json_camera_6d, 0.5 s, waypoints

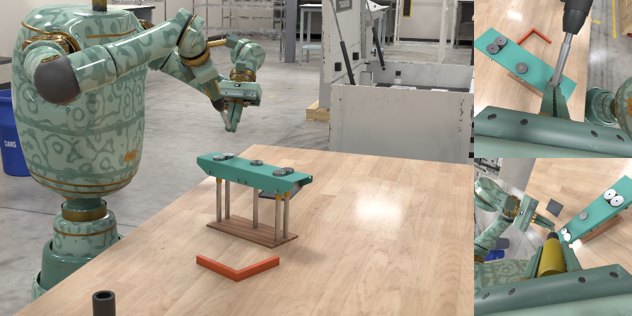R -60 -161 1620, 24 51 83, 43 71 -56, 34. L -15 -80 1770, -21 92 -33, -94 -10 33, 3. Base. Camera 635, 1 -97 -26
{"right": {"position": [-0.060, -0.161, 1.620], "rotation": [0.870, -0.490, 0.054, 0.433, 0.707, -0.559], "gripper": 0.034}, "left": {"position": [-0.015, -0.080, 1.770], "rotation": [-0.270, -0.376, -0.886, -0.939, -0.099, 0.328], "gripper": 0.003}, "base": [0.000, 0.000, 0.000]}

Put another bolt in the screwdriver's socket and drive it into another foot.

{"right": {"position": [-0.060, -0.161, 1.622], "rotation": [0.892, 0.231, -0.389, -0.390, 0.829, -0.402], "gripper": 0.024}, "left": {"position": [-0.015, -0.082, 1.769], "rotation": [-0.265, -0.378, -0.887, -0.941, -0.097, 0.323], "gripper": 0.000}, "base": [0.000, 0.001, 0.000]}
